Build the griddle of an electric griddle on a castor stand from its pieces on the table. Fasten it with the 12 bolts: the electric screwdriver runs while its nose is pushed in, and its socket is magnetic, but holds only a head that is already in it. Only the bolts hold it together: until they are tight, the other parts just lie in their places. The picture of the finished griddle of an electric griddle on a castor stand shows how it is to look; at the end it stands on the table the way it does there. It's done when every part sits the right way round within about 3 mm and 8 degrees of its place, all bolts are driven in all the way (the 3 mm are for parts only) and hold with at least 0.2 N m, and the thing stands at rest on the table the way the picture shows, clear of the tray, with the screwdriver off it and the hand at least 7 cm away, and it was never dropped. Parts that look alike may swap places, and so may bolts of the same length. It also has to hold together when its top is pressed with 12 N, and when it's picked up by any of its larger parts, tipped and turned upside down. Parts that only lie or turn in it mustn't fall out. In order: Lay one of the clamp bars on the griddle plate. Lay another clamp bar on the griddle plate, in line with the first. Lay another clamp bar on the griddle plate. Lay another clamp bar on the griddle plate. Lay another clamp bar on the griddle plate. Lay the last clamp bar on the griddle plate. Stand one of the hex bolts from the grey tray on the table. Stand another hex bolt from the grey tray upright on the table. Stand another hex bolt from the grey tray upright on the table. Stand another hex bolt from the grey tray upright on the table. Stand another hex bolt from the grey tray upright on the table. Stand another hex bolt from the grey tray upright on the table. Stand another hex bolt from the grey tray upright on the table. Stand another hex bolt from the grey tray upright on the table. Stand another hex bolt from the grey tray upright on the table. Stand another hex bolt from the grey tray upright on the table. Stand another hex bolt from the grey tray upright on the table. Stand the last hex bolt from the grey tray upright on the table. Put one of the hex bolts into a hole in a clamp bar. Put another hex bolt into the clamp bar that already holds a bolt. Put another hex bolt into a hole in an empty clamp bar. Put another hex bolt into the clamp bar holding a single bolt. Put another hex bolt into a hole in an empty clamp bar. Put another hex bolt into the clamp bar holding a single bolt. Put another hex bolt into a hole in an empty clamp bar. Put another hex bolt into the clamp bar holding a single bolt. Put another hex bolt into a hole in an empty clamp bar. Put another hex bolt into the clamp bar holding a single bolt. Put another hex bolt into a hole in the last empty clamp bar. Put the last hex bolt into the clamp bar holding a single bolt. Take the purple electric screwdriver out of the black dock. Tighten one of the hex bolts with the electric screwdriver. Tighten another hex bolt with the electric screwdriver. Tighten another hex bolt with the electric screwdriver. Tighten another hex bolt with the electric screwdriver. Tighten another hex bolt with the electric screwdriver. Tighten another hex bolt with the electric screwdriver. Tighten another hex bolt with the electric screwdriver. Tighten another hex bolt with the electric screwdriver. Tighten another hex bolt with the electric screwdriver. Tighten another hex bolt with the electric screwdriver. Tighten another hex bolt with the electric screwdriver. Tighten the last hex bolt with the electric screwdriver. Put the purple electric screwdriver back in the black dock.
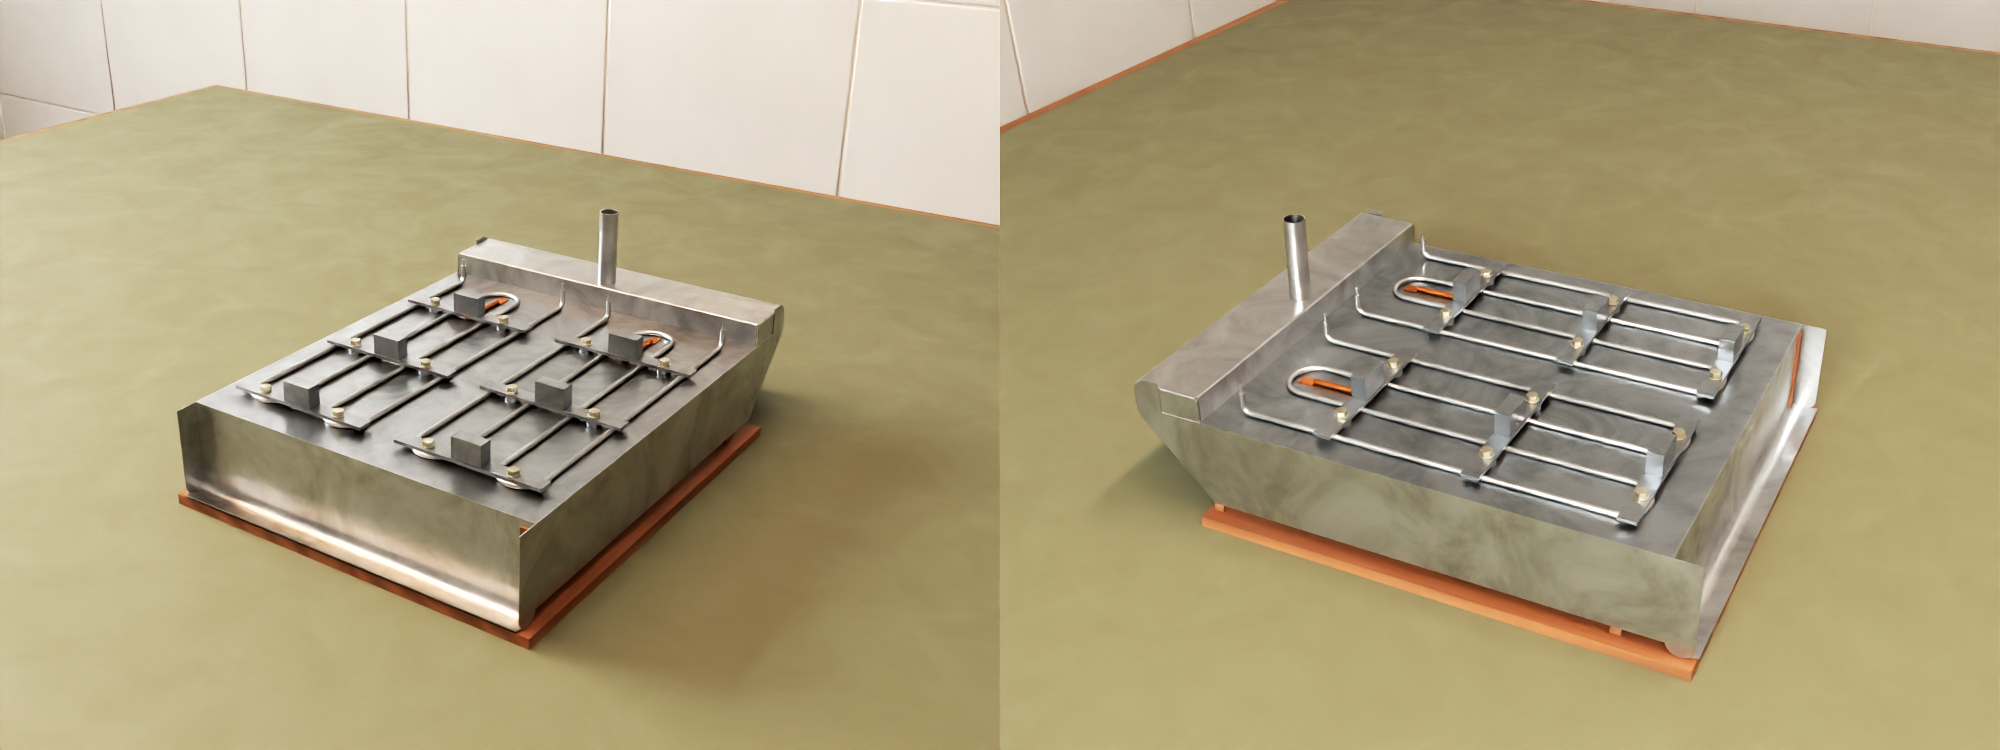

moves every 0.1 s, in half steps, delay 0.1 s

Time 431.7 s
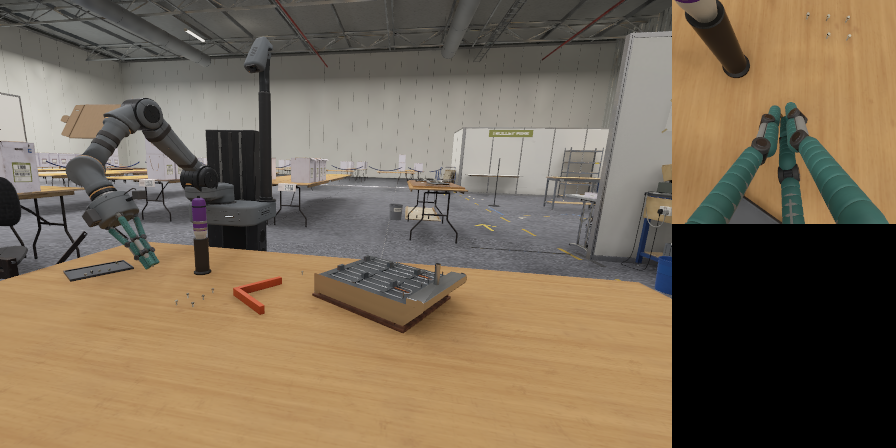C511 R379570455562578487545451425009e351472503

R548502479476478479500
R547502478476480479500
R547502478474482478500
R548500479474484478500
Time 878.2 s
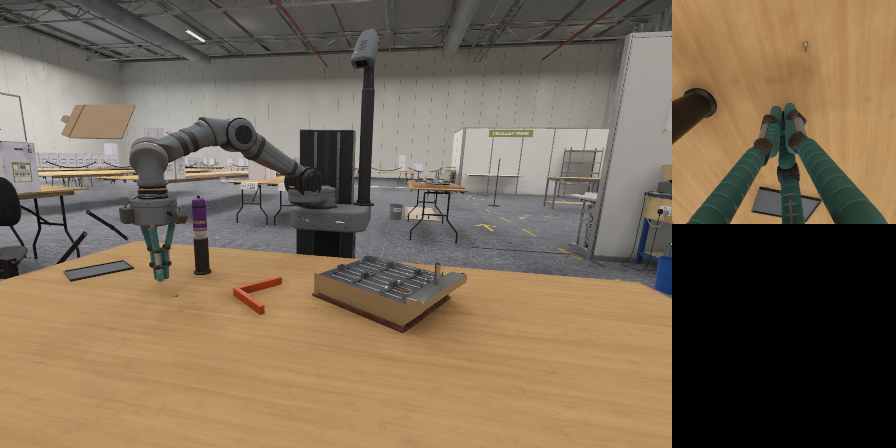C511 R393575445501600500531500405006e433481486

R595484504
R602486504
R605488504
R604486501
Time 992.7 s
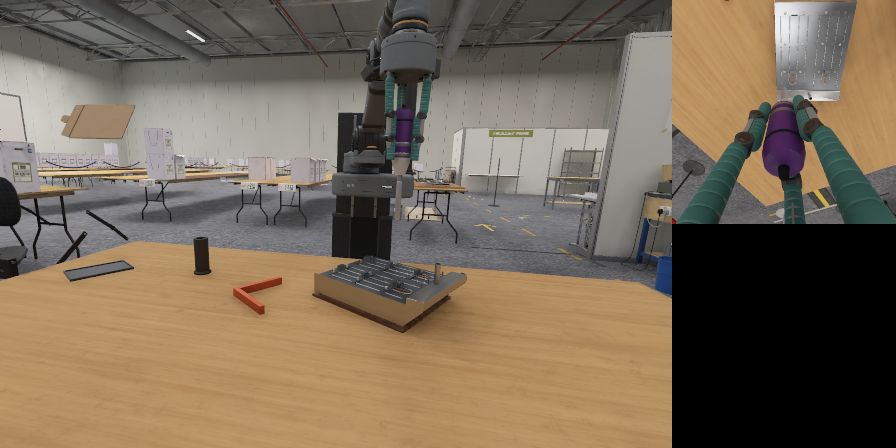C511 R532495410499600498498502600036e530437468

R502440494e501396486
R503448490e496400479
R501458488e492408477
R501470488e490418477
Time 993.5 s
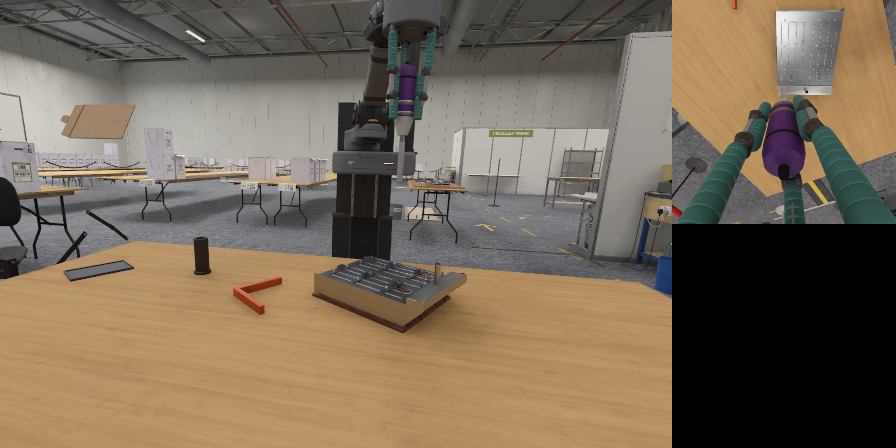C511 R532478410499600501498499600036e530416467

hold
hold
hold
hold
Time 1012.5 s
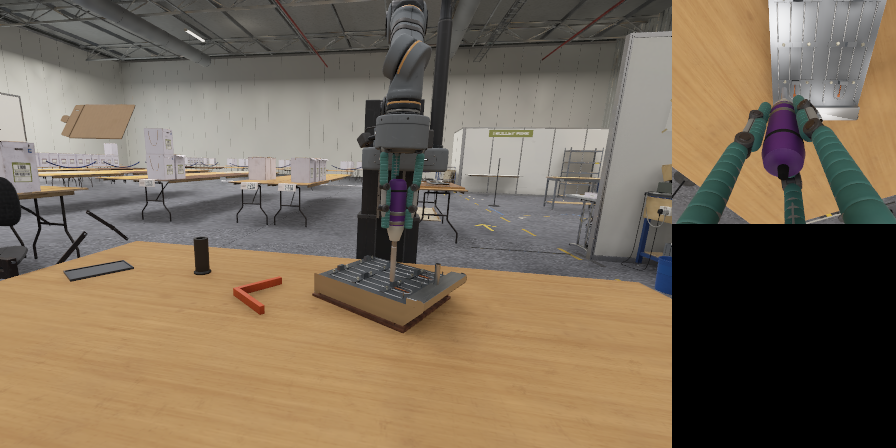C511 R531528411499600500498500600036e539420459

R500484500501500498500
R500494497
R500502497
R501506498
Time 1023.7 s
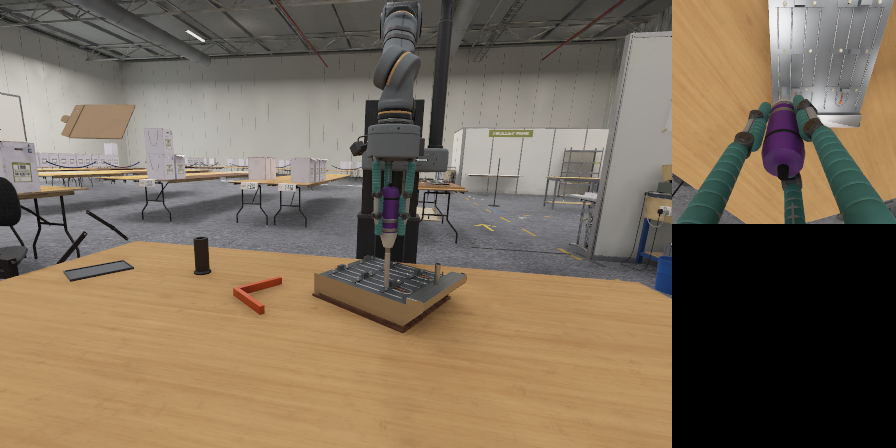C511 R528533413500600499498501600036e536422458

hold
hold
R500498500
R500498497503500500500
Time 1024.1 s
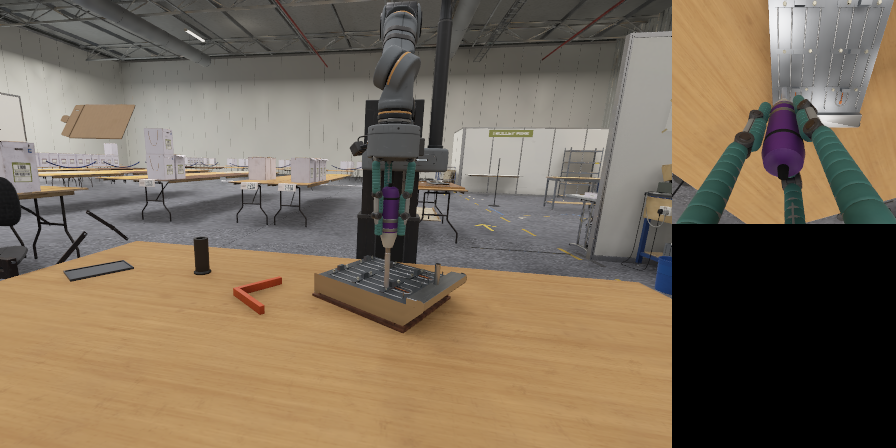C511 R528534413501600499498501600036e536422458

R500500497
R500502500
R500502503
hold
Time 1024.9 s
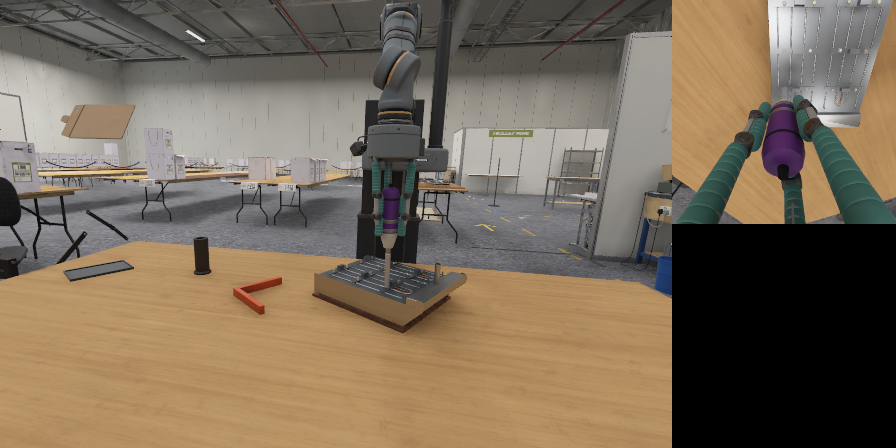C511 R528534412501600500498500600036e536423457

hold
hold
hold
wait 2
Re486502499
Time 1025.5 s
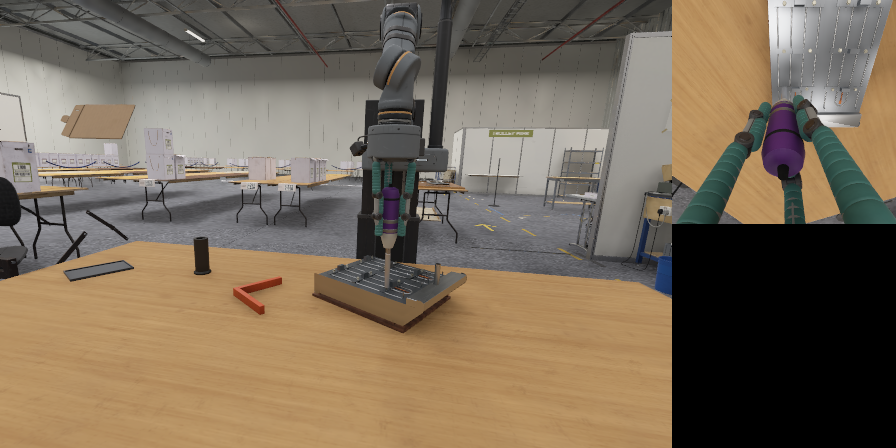C511 R528534412501600501498500600036e536423457

hold
hold
hold
R500500500
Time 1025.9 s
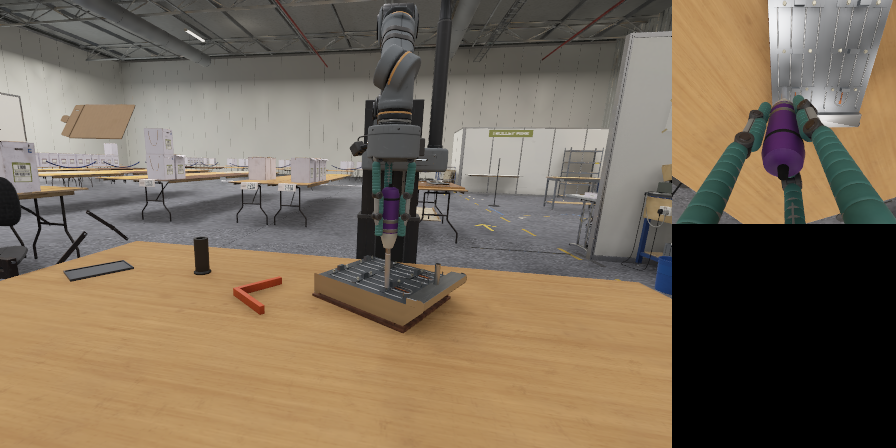C511 R528534412501600500498500600036e534423458

hold
hold
hold
R500504500
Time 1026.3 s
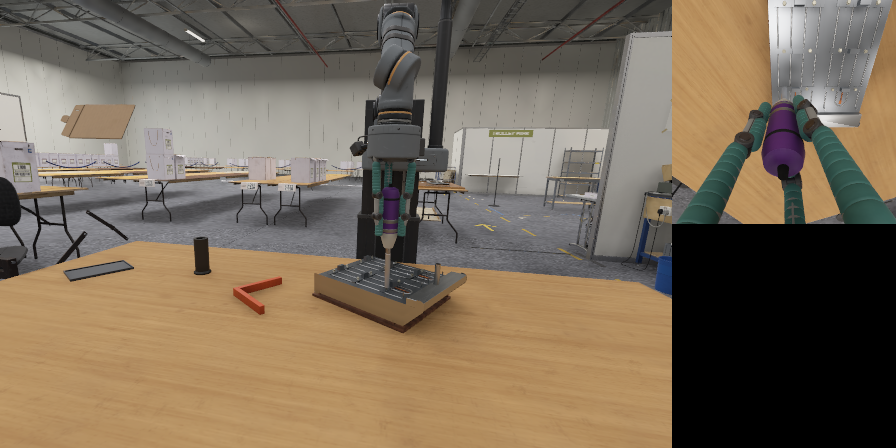C511 R528534412501600501498499600036e534423458

R500506500
R500506500
R500506500
hold
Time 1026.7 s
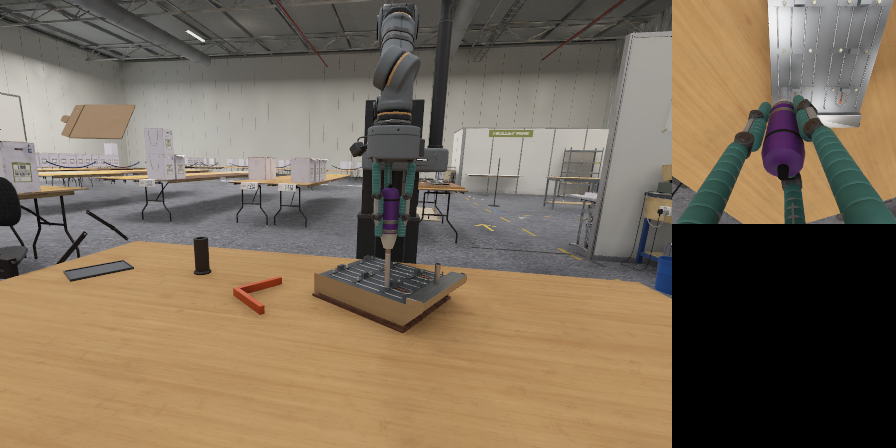C511 R528534412501600500498500600036e534424457

R500506500
hold
R500508500
hold
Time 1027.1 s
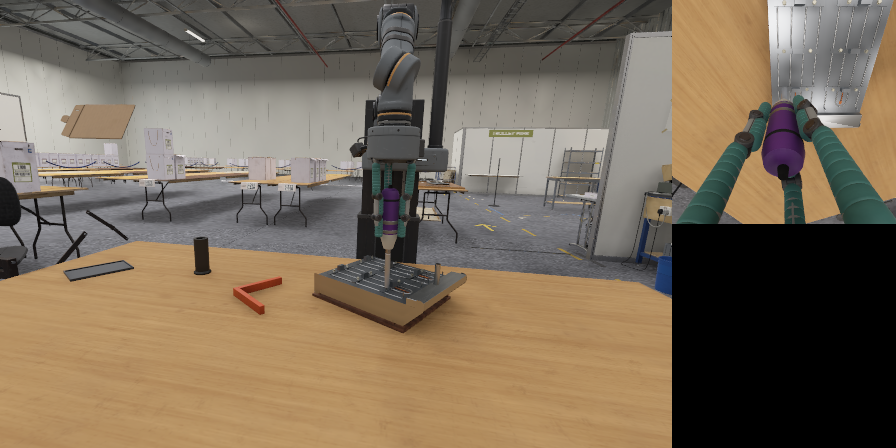C511 R528534412501600500498500600036e534424457

hold
hold
hold
R500508500
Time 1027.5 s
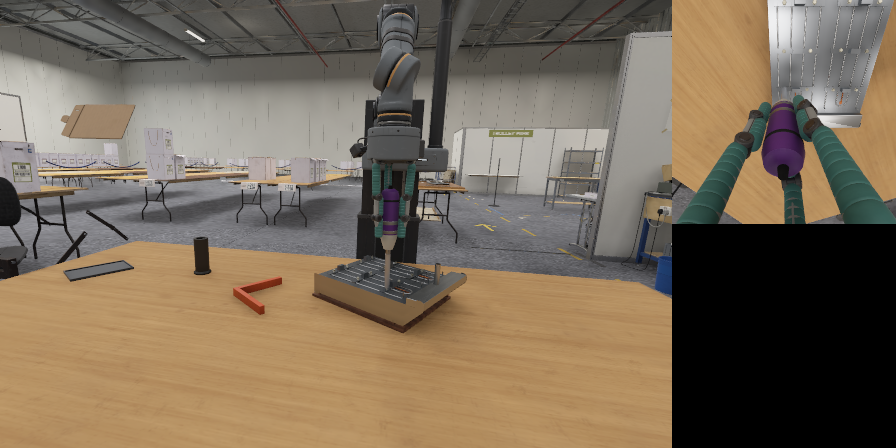C511 R528535412501600500498500600036e534424457

hold
hold
hold
hold
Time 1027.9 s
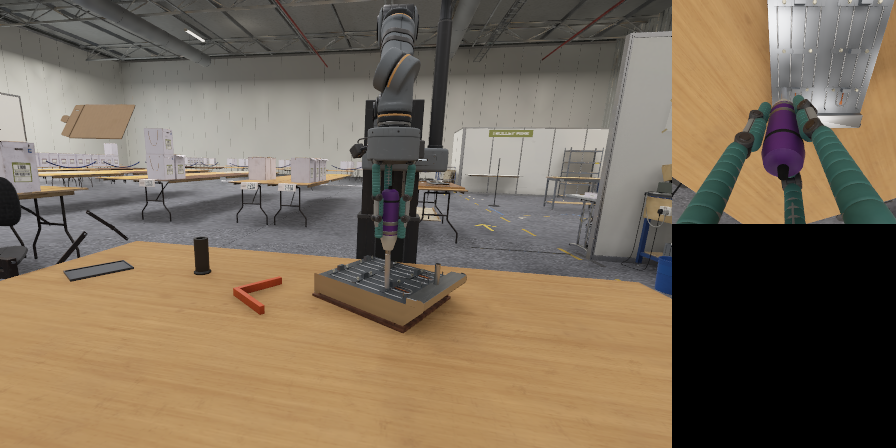C511 R528535412501600500498500600036e534424457

hold
R500508500
hold
hold
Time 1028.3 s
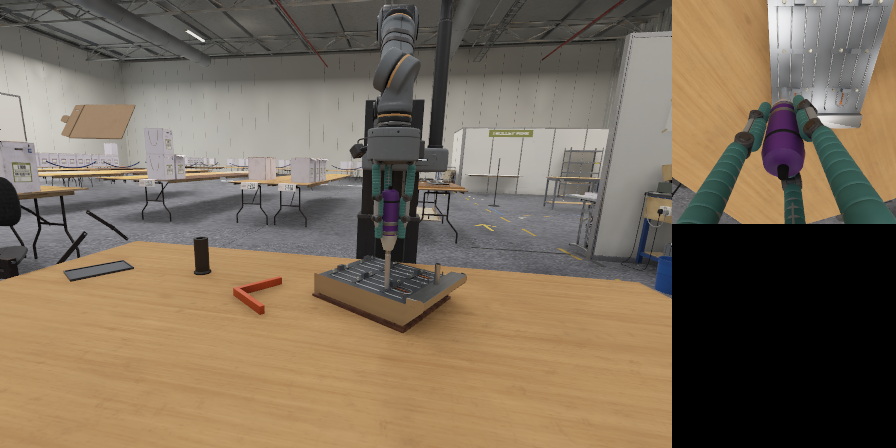C511 R528535412501600500498500600036e534424457

hold
hold
hold
R498508499
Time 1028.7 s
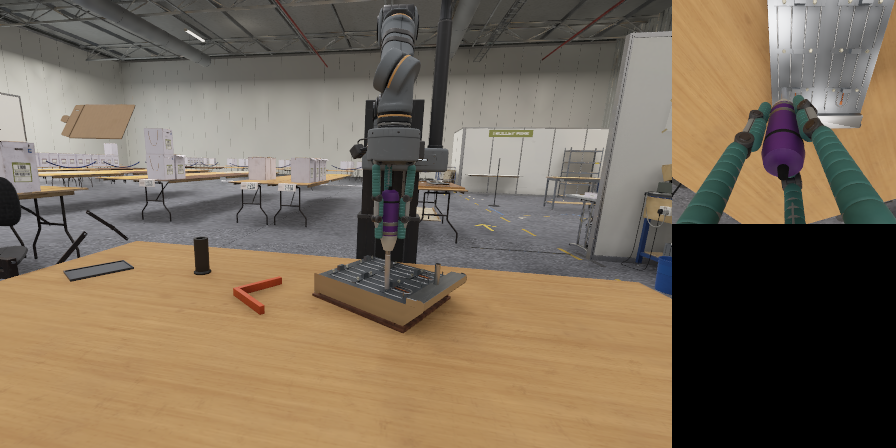C511 R528535412501600500498500600036e534424457

hold
hold
hold
hold
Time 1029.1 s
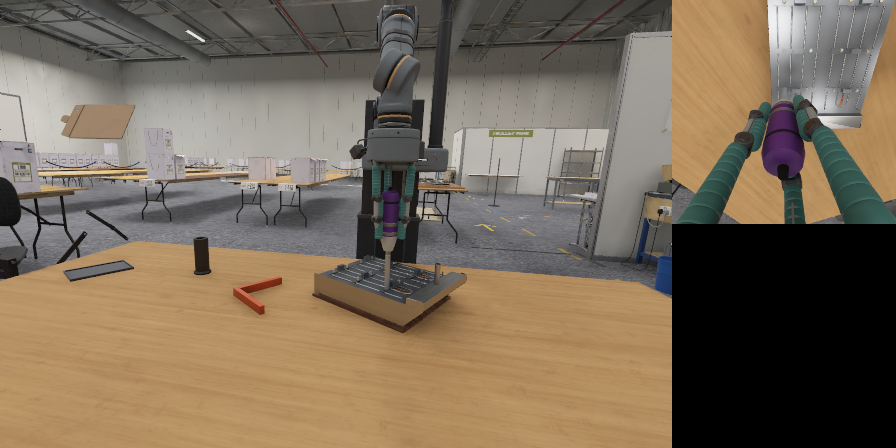C511 R528535412501600501498499600036e534424457

R500508500
hold
hold
hold
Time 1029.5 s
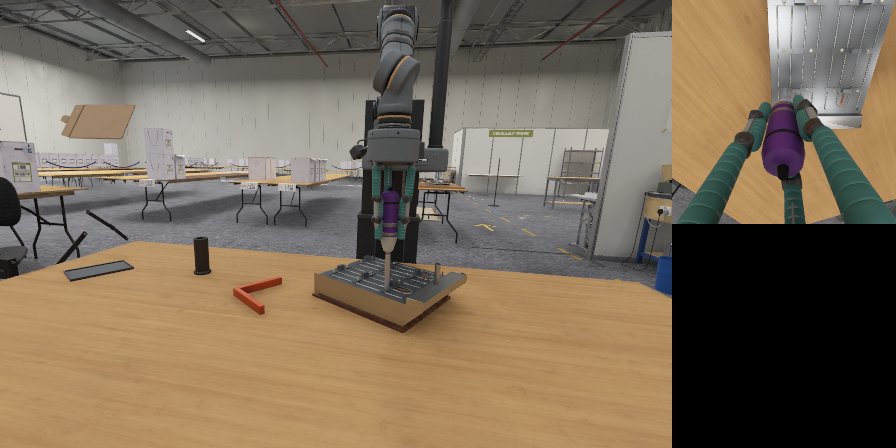C511 R528535412501600500498500600036e534424457

hold
hold
R497508500
hold
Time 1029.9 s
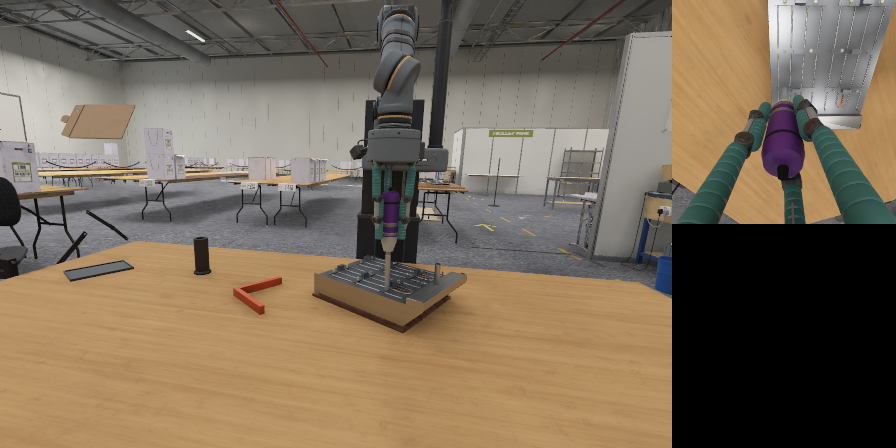C511 R528535412501600500498500600036e534424457

hold
hold
hold
hold
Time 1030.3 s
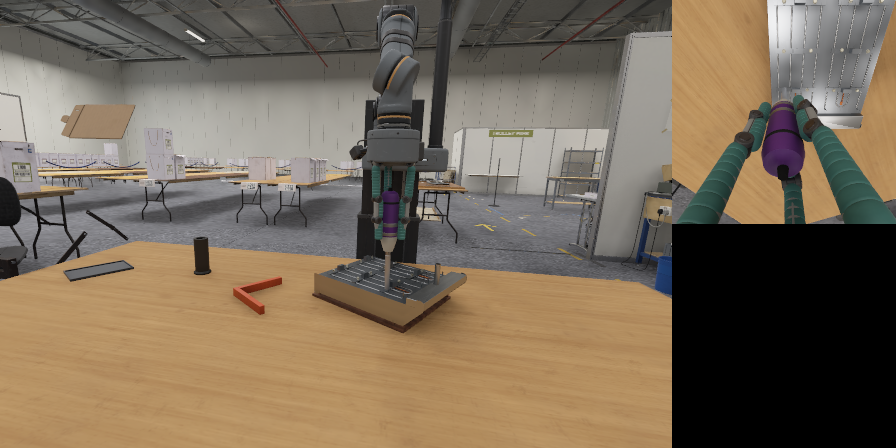C511 R528536412501600500498500600036e534424457

hold
R498508499
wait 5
Re487508500
hold
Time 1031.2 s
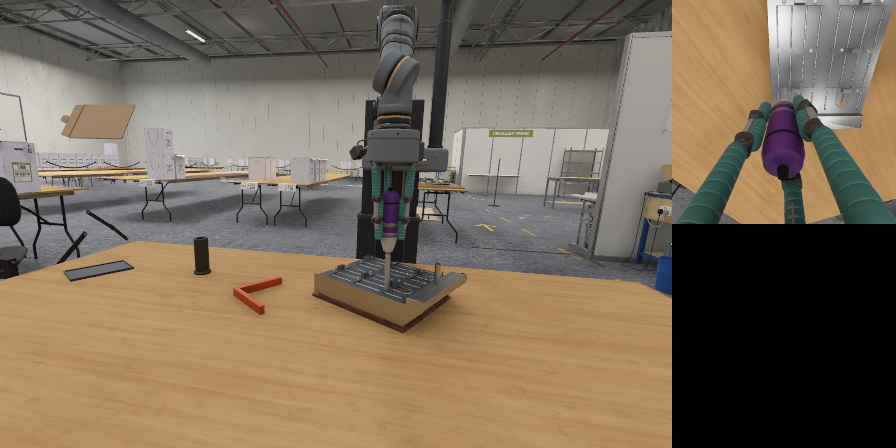C511 R528536412501600501498499600036e533425457

hold
hold
R500508500
hold
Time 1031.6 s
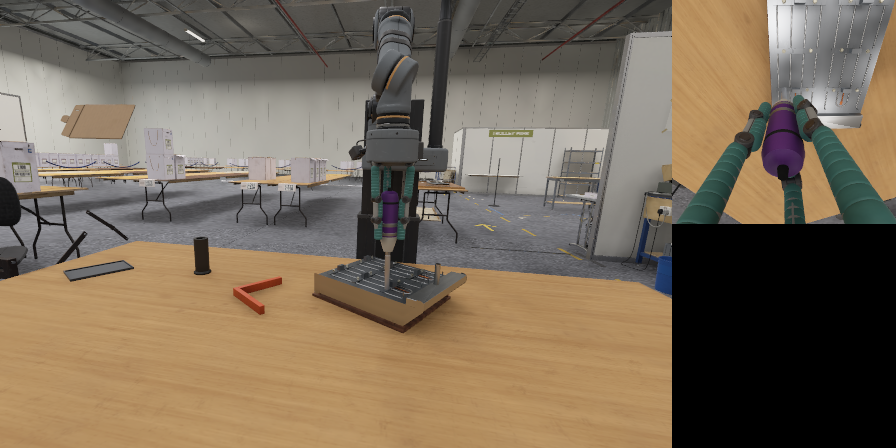C511 R528536412501600501498499600036e532425457

hold
hold
hold
hold
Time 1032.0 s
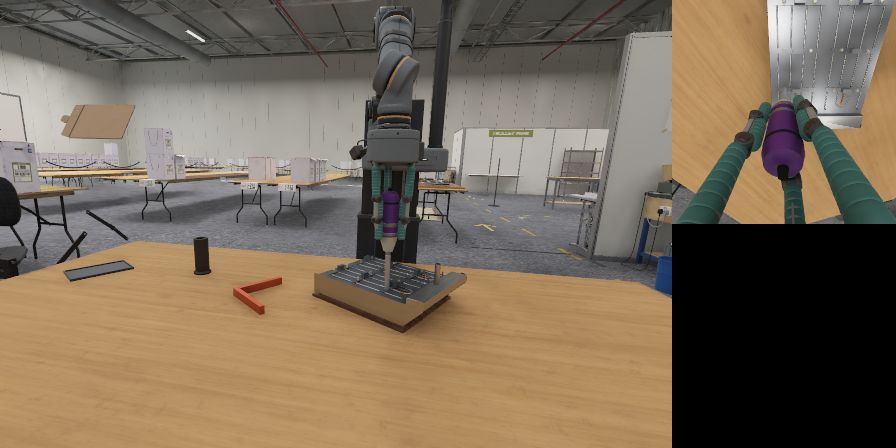C511 R528536412501600500498500600036e532425457

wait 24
R498502499
R498494499
R497482500
R499476502
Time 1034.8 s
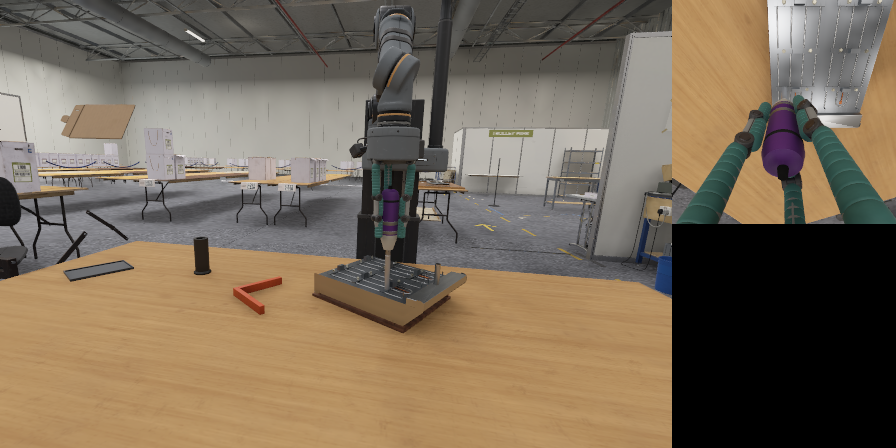C511 R528534412501600501498499600036e532424458

R500470503
R508476509
R520486520
R532494531499500502500
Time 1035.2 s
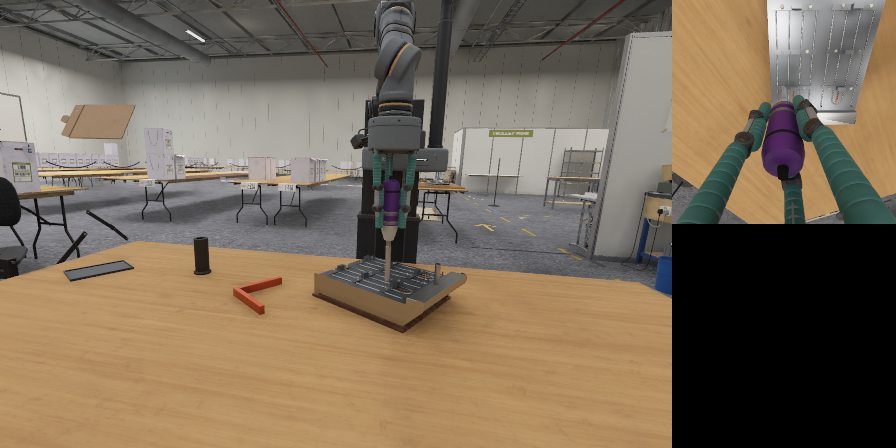C511 R530530414501600500498500600036e533420461

R538496539498500503500
R536498539
R522504527502500501500
R510508513
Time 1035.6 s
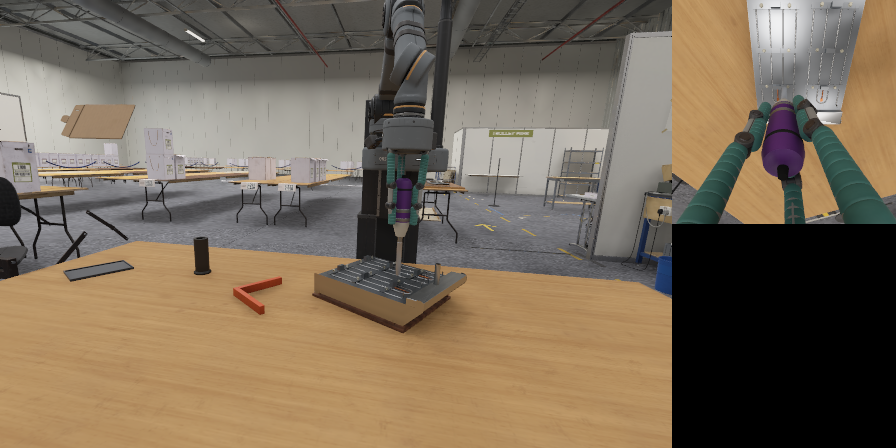C511 R537530421499600499498501600036e538415464

R504508505
R502506501
hold
hold
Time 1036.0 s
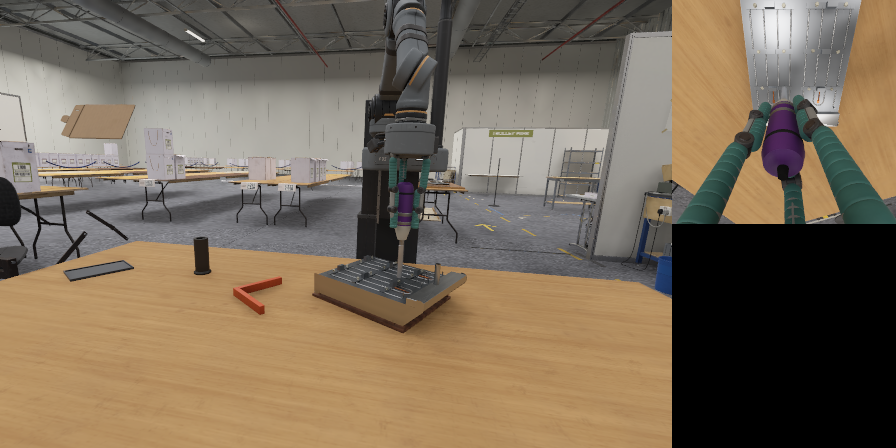C511 R537532422499600500498500600036e539415463

hold
R499498502
hold
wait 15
R502498501497500500500
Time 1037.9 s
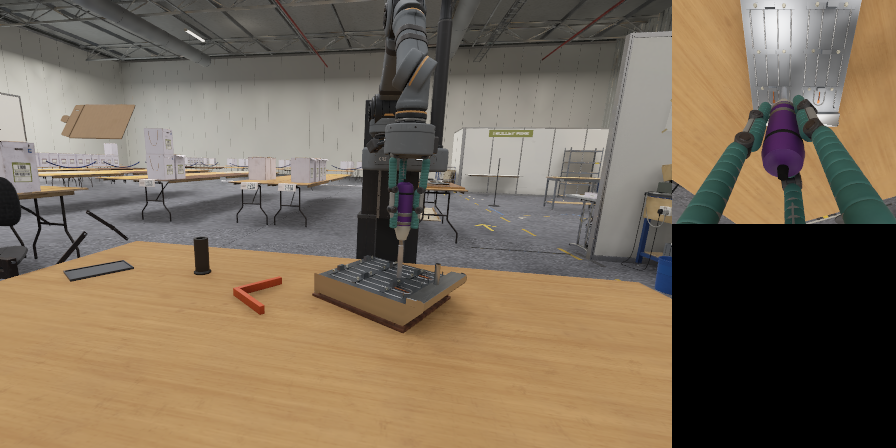C511 R537532422499600500498500600036e539415463

hold
hold
hold
hold
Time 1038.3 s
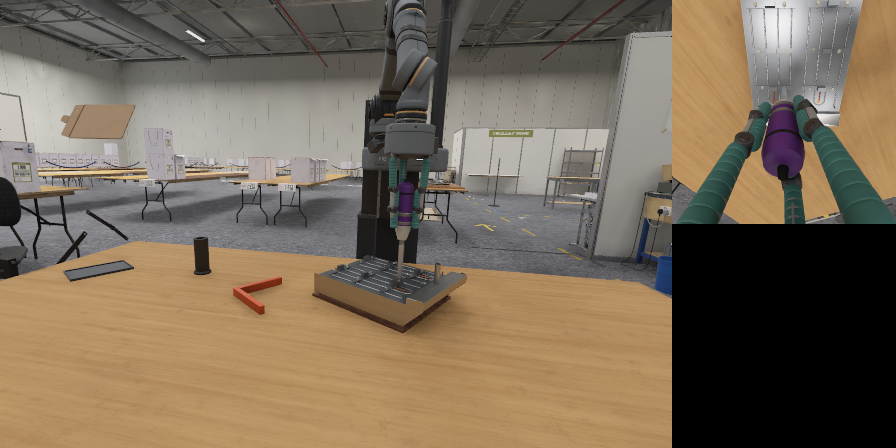C511 R537532422499600499498501600036e539415464

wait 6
R500498500
R500502500
R500506500
R500508500
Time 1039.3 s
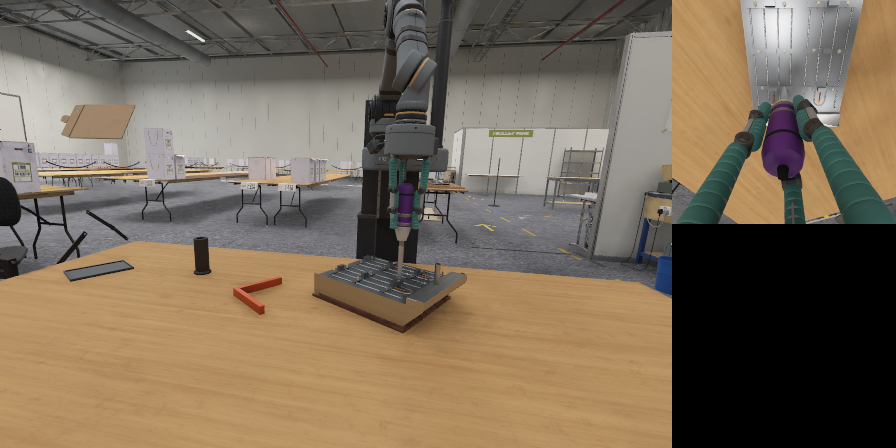C511 R537533422499600499498501600036e539415463

R500508500
R502508501
R502508501
R500508500500500500500
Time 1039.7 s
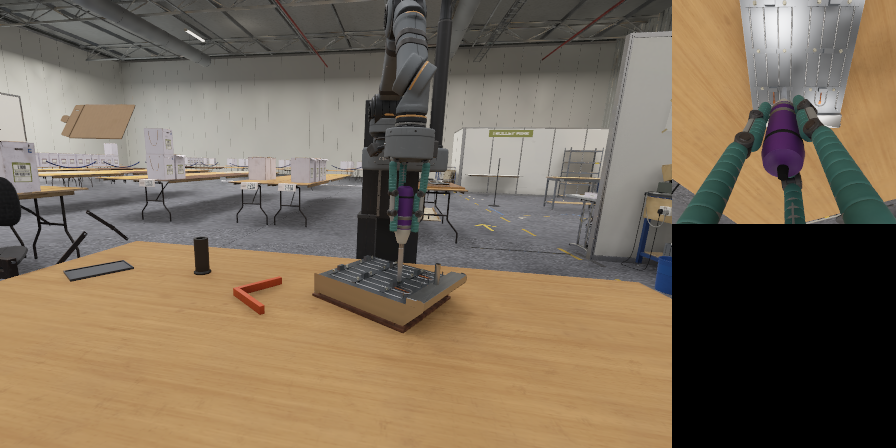C511 R537534422498600498498502600036e539416463

hold
hold
R500506500
hold
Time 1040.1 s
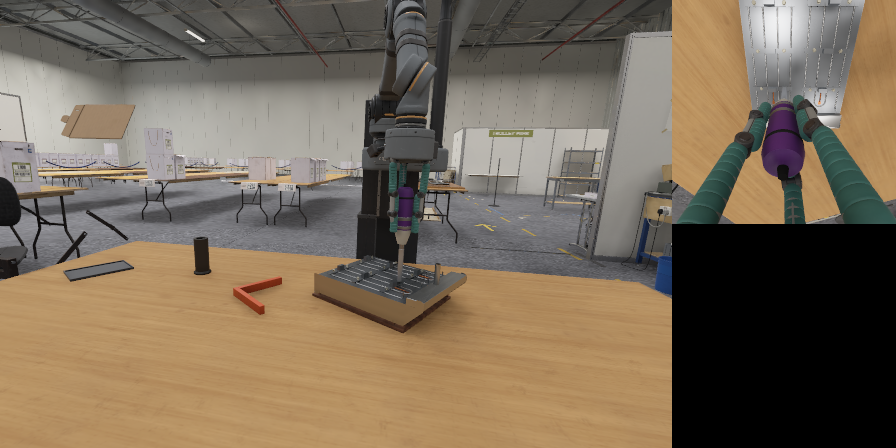C511 R537534422499600499498501600036e539417462

R500506500
hold
R500506500
R500508500
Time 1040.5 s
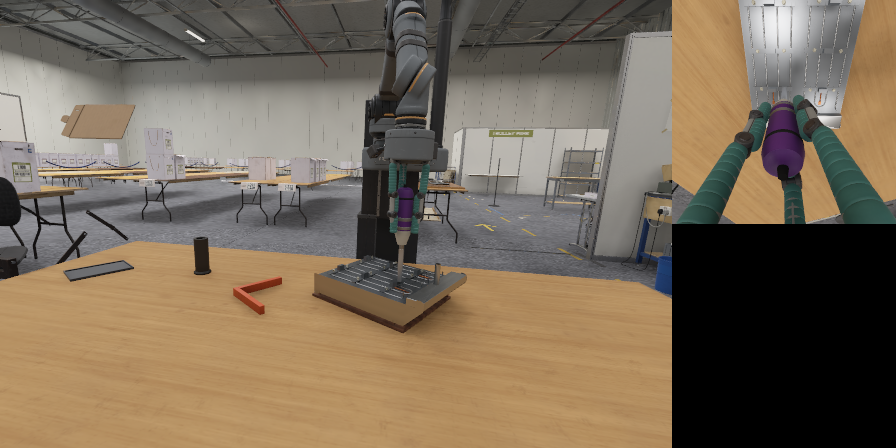C511 R537534423499600498498502600036e539417462

hold
hold
hold
hold
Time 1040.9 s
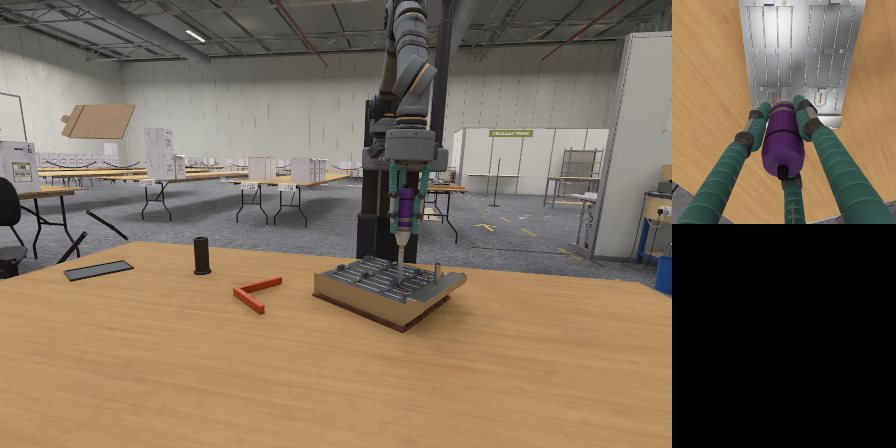C511 R537535423499600498498502600036e539417462

R500506500
R500508500
hold
hold
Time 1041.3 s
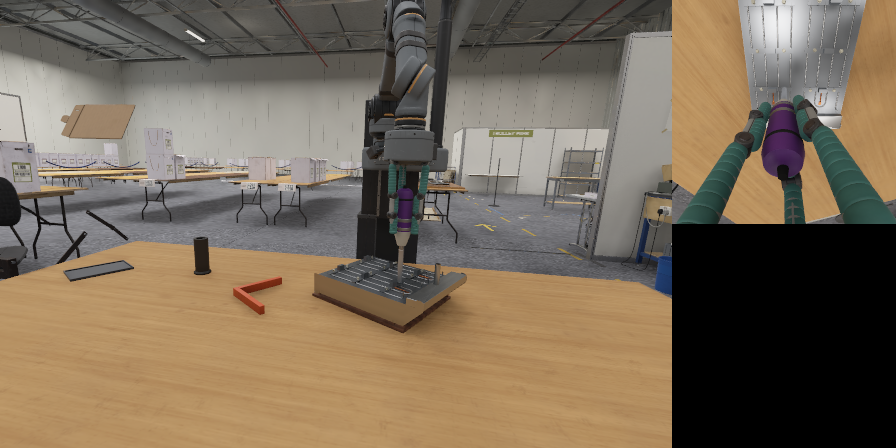C511 R537535423499600498498502600036e539417462

hold
hold
R498508499
hold
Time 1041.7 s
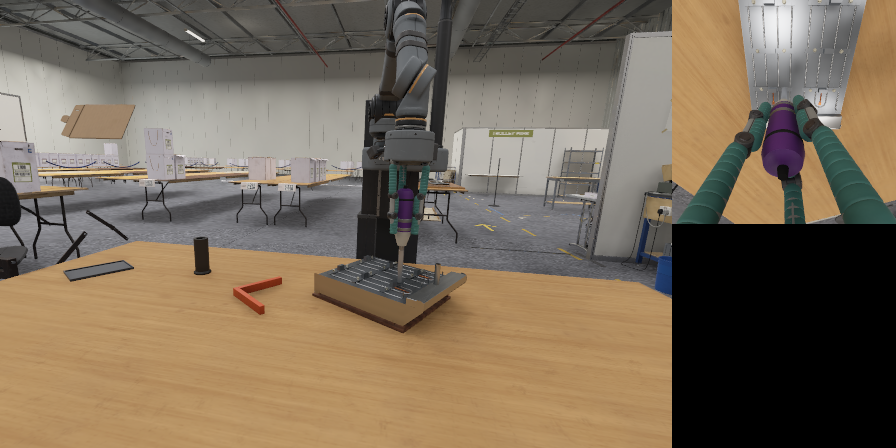C511 R537535423499600498498502600036e539417462

hold
hold
hold
R500508500
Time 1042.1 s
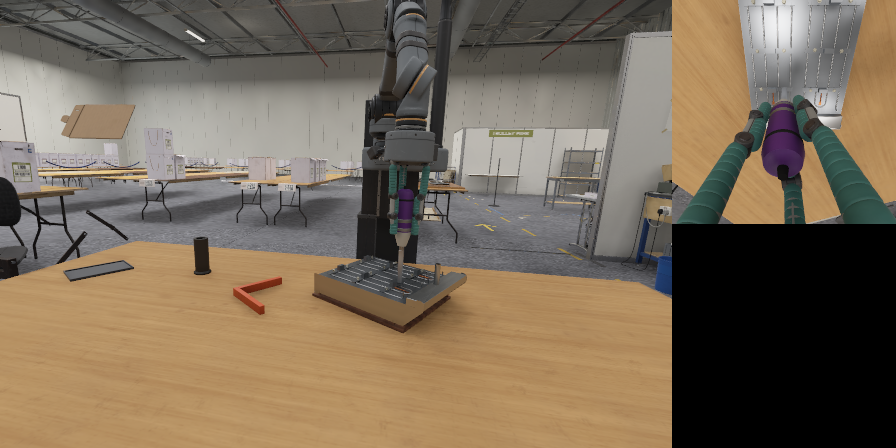C511 R537535422499600499498501600036e539417462

hold
hold
hold
R498508499
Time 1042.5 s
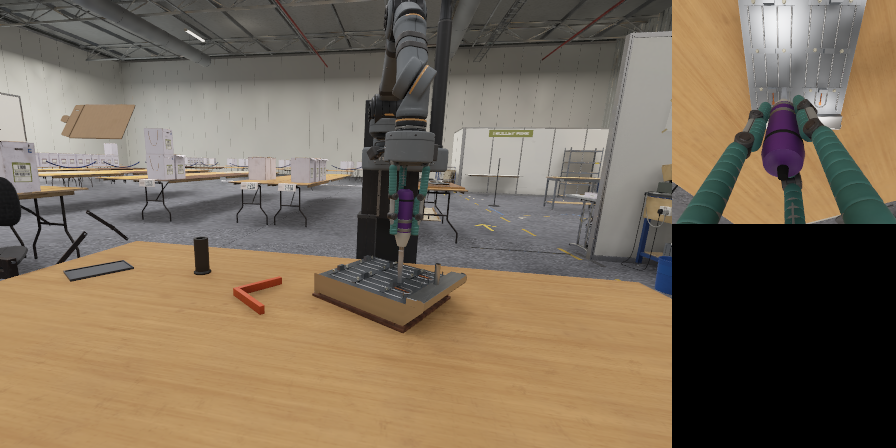C511 R537535422499600498498502600036e539417462

hold
hold
R500508500
hold
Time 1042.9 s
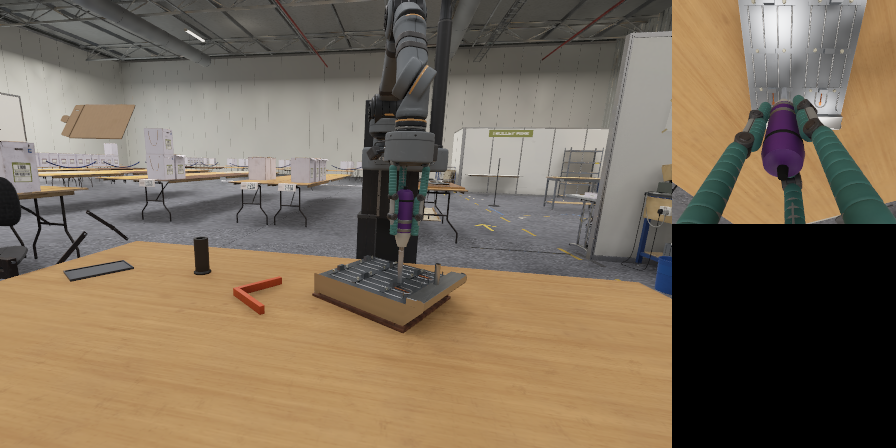C511 R537536422499600498498502600036e539417462

hold
hold
hold
hold
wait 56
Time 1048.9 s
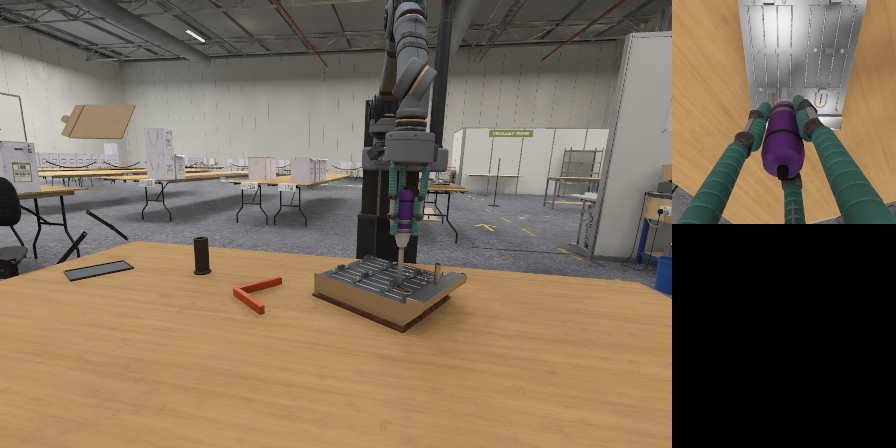C511 R537536422499600498498502600036e539417462

hold
hold
hold
hold
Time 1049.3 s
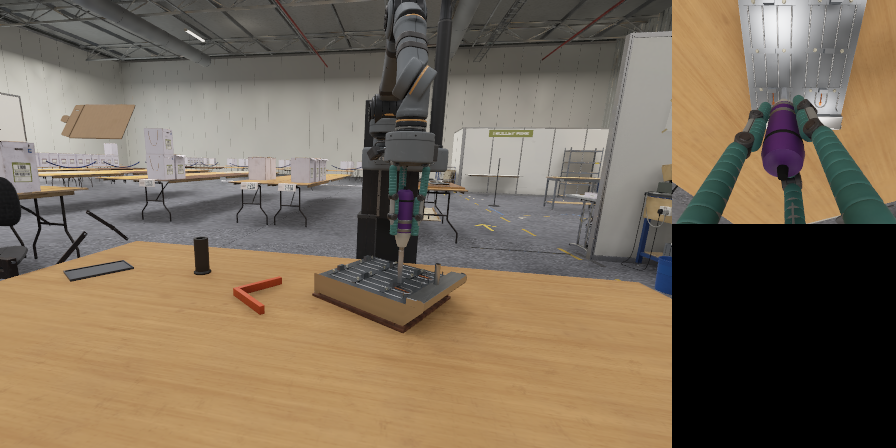C511 R537536422499600498498502600036e539417462

hold
hold
hold
hold
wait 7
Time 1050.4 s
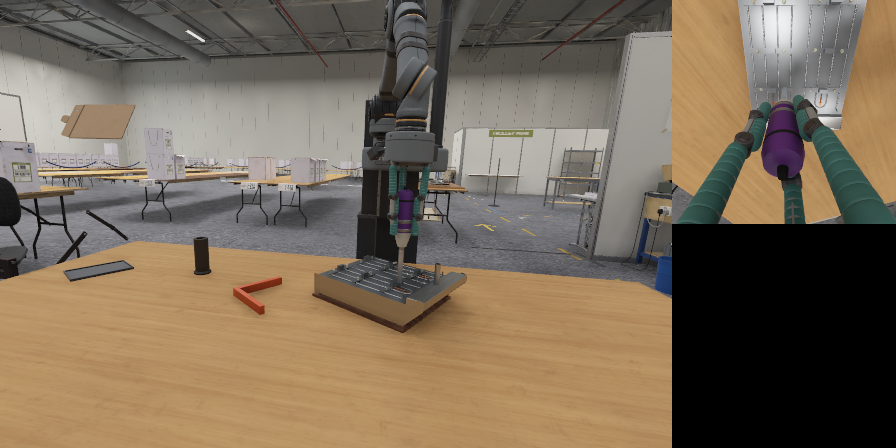C511 R537536422499600498498502600036e539417462

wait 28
R500504500
R499498502
R499488502
R500478500
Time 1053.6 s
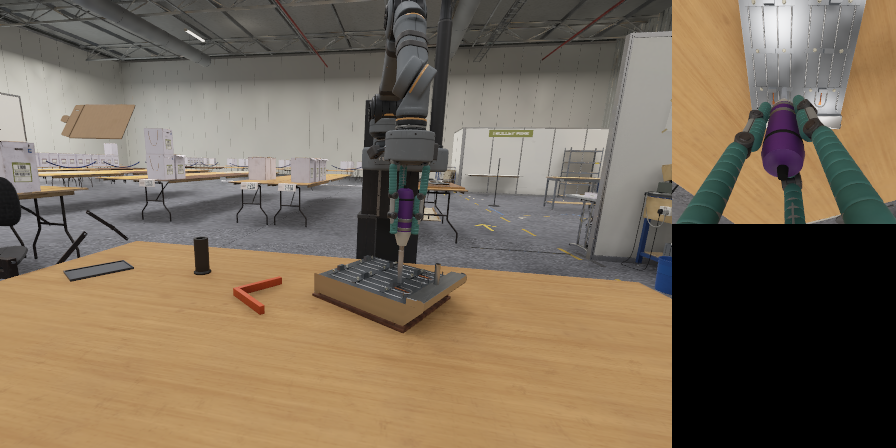C511 R537534423499600498498502600036e539416463

R500472500
R503474502
R514484511504500501500
R528492519512500501500
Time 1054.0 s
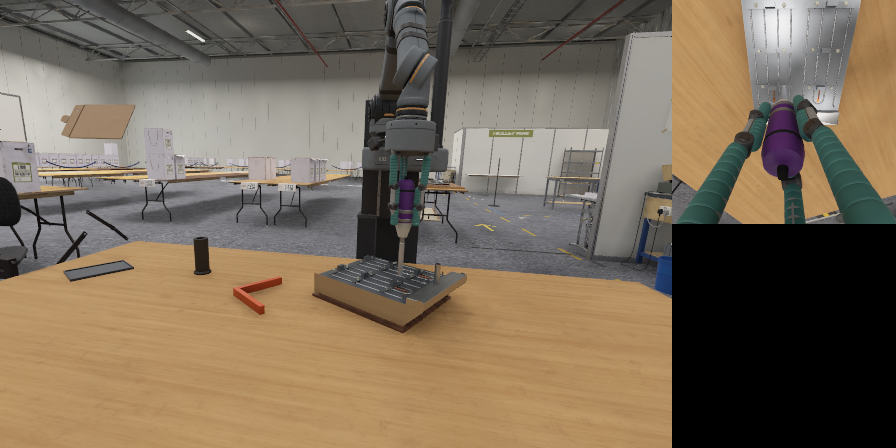C511 R539530424499600500498500600036e540414465

R539498522514500501500
R541500526517500500500
R530504520513500500500
R516508512506500499500
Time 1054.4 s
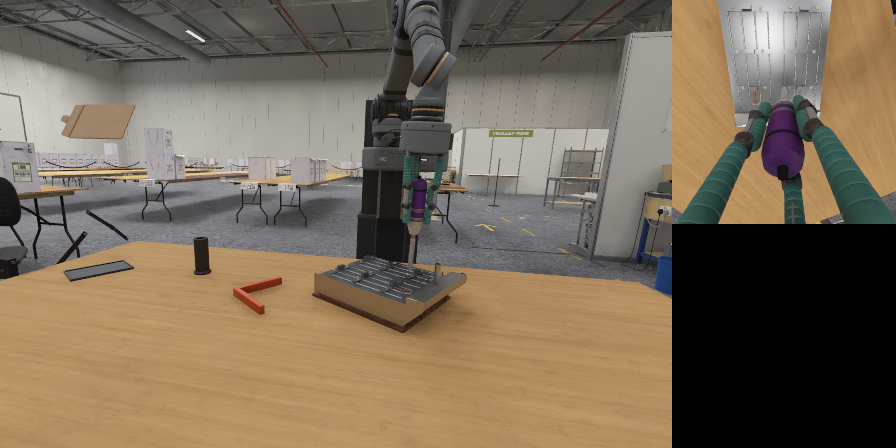C511 R547530428498599511498489599036e545416463

R505510506503500500500
R502506501
R501502498
hold
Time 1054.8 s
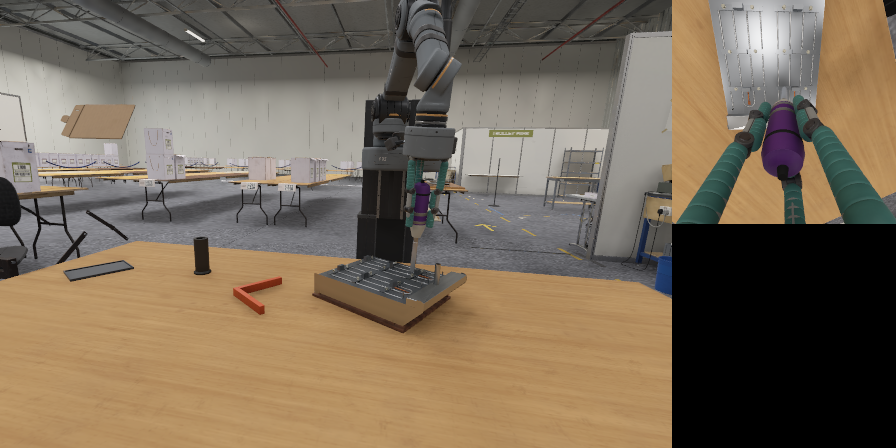C511 R547532429498599512498488599036e546417462

hold
R499498502
hold
hold
hold
